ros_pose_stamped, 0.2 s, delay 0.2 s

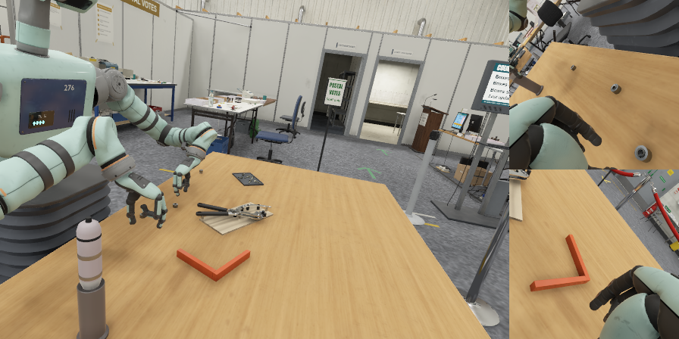R 443 -118 123, -1 0 -100, 98 18 -1, 29, tips 13 11 105, 12 68 106, 5 36 62. L 379 197 64, 3 -1 -100, 17 99 -1, 17, tips 13 -19 104, 13 -60 106, 5 -37 62. Base. Camera 746 -626 449, -16 94 -30, 97 21 14
right_pose: {position: {x: 0.4433, y: -0.1182, z: 0.1228}, orientation: {x: -0.642, y: -0.767, z: 0.001, w: 0.003}}
right_gripper: {position: 0.0288}
right_thumb: {thumb_x: 0.0129, thumb_y: 0.0108, thumb_z: 0.1047}
right_index: {index_x: 0.0125, index_y: 0.0679, index_z: 0.1056}
right_middle: {middle_x: 0.0055, middle_y: 0.0365, middle_z: 0.0619}
left_pose: {position: {x: 0.3786, y: 0.1974, z: 0.0640}, orientation: {x: 0.086, y: 0.996, z: -0.004, w: 0.014}}
left_gripper: {position: 0.0168}
left_thumb: {thumb_x: 0.0128, thumb_y: -0.0189, thumb_z: 0.1045}
left_index: {index_x: 0.0129, index_y: -0.0600, index_z: 0.1057}
left_middle: {middle_x: 0.0054, middle_y: -0.0368, middle_z: 0.0624}
base: {forward: 0.0000, left: 0.0000, turn_left: 0.000}

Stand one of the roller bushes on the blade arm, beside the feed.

right_pose: {position: {x: 0.4429, y: -0.1181, z: 0.1230}, orientation: {x: -0.642, y: -0.767, z: 0.001, w: 0.003}}
right_gripper: {position: 0.0287}
right_thumb: {thumb_x: 0.0129, thumb_y: 0.0109, thumb_z: 0.1047}
right_index: {index_x: 0.0124, index_y: 0.0680, index_z: 0.1056}
right_middle: {middle_x: 0.0047, middle_y: 0.0371, middle_z: 0.0620}
left_pose: {position: {x: 0.3702, y: 0.1976, z: 0.0523}, orientation: {x: 0.085, y: 0.986, z: -0.013, w: 0.141}}
left_gripper: {position: 0.0171}
left_thumb: {thumb_x: 0.0128, thumb_y: -0.0188, thumb_z: 0.1045}
left_middle: {middle_x: 0.0054, middle_y: -0.0368, middle_z: 0.0625}
base: {forward: 0.0000, left: -0.0001, turn_left: 0.000}
